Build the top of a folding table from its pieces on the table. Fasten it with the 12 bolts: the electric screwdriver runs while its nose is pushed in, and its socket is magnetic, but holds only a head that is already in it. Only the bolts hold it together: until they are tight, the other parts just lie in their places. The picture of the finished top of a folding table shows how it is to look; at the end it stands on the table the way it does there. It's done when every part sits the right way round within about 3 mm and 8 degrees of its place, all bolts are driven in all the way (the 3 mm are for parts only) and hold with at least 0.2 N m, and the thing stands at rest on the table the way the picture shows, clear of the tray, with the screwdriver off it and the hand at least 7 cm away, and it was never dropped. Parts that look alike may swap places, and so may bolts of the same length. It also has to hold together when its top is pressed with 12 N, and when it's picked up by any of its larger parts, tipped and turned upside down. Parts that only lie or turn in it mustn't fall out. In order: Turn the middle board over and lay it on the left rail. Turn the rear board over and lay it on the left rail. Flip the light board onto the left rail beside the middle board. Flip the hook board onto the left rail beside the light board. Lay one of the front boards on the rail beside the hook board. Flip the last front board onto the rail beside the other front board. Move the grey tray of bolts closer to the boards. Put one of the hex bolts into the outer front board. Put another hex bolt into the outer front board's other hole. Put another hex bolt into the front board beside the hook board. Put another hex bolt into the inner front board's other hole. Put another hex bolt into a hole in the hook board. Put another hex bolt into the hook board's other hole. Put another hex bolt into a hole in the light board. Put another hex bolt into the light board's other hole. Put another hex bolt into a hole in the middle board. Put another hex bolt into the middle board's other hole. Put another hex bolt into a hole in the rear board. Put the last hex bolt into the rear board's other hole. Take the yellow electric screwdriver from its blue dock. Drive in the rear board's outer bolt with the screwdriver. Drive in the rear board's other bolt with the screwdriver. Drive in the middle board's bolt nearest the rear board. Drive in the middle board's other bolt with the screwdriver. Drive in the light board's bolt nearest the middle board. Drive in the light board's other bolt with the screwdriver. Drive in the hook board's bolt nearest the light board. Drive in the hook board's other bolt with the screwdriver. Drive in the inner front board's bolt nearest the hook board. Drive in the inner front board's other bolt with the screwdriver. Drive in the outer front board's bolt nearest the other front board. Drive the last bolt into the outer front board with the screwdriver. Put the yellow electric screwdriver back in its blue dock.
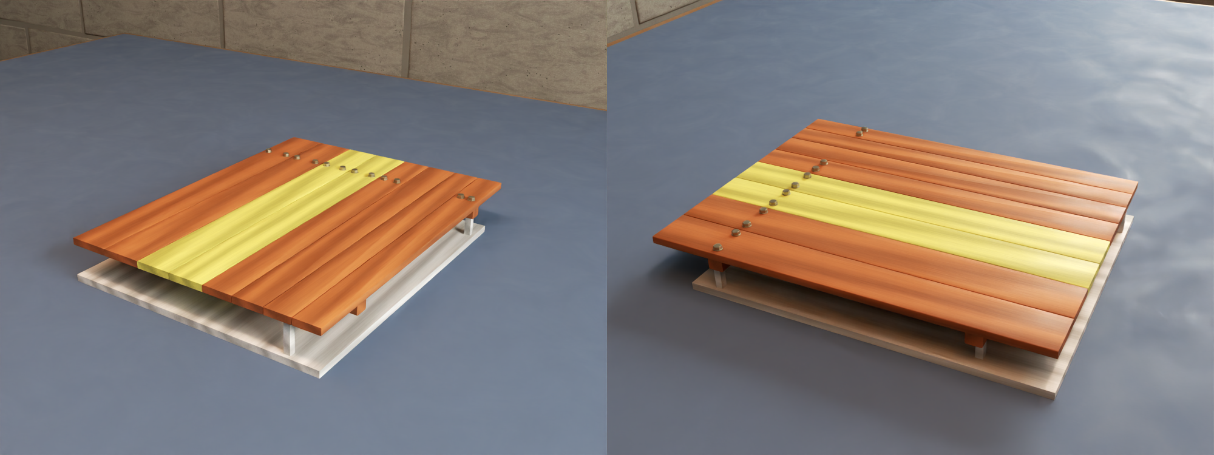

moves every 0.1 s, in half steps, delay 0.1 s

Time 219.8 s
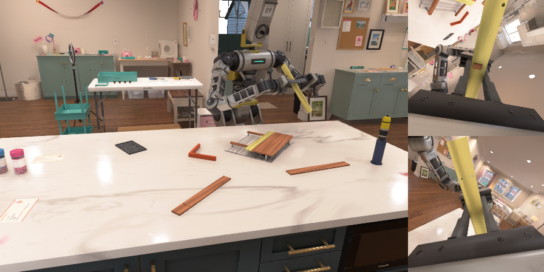C521 R624575650584500554538429440032e517606644 L624575650416500446538429440031e680600746

R501500501500500500490
R501500501500500500490
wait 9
L499500499500500500514
hold
hold
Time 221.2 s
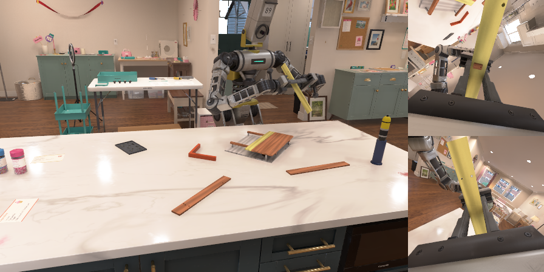C521 R623575650584500554538429441031e517606644 L624575650416500446538429440044e680600746

hold
L497500500500500500517
R499500499 L501500501
R490500492 L510500505
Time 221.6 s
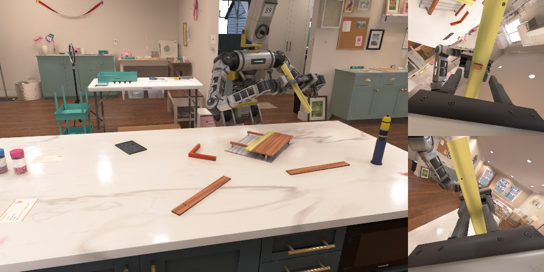C521 R624575650584500554538429440031e517606644 L623575650416500446538429440062e680600746

R480500486 L519500512
R473500482 L527500518
R474500483 L527500518
R481500488 L522500513
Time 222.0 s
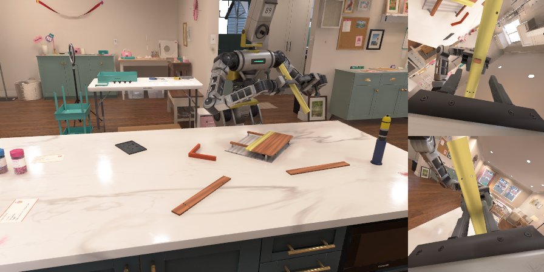C521 R619575647584500554538429440031e514606644 L628575652416500446538429441062e681599749

R489500494 L512500508
R495500497
R499500499
hold
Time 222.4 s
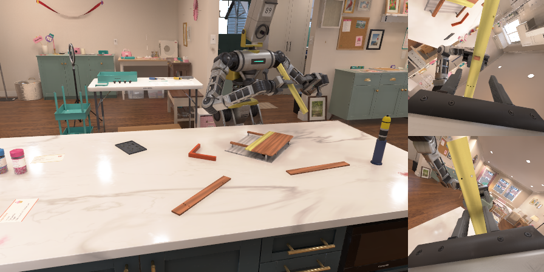C521 R617575646584500554538429440031e512605644 L630575654416500446538429440062e681599751

hold
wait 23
R495508497498500504500 L505506503504500496500
R488516489495500512500 L511512506510500493500
R477530483492500524500 L520520514522498488500
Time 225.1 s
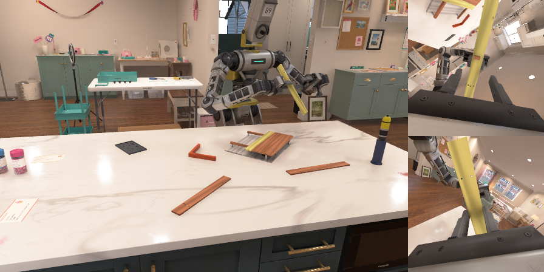C521 R616576645584503554540430441031e511605644 L631576654416503446537430439062e682598752

R465546475488502535500 L529528520531498483500
R454560466482502546500 L540538526538496477500
R446566457479504554500 L546546531547494471500
R440570451479506557500 L553550535550492469500
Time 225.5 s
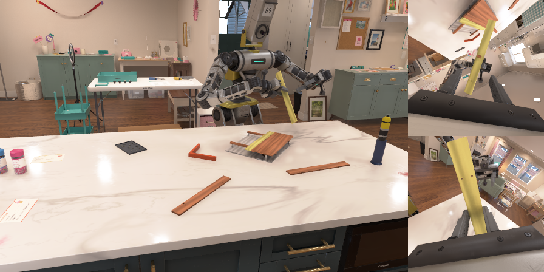C521 R607589638578537550561440448031e502594638 L639584660421533449528445421062e689586757

R438572448479506557500 L555550537550490469500
R436570450477508558500 L556552538549486467500
R435568451476510557500 L557552537547484466500
R432568451474510555500 L557548537544482466500
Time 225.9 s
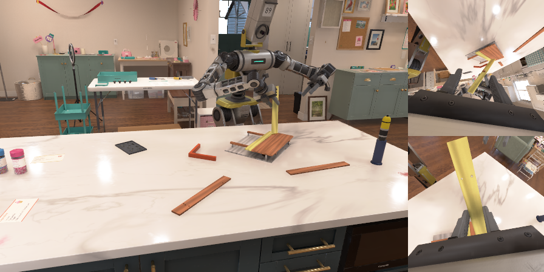C521 R593604627557574536579462452031e498584634 L651595668438567460526470408062e694576759

R431568449474510555500 L557546537543480464500
R432564451473512554500 L559546539542478463500
R433562452472512552500 L559546539542476463500
R439560456472512547500 L557544540539476462500
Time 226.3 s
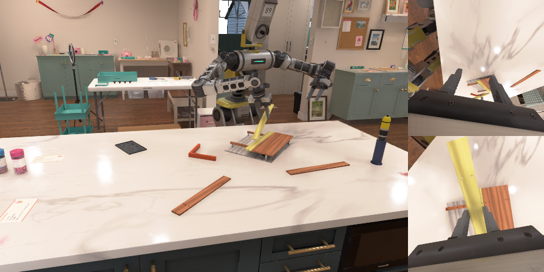C521 R580616618529594518585484450031e497580632 L663604675461588474535488407062e695572759

R450558459477510540500 L557542540536476459500
R465550470481508530500 L552536534530478462500
R478542479486506520500 L545528527523482469500
R488530489 L533518519517486477500
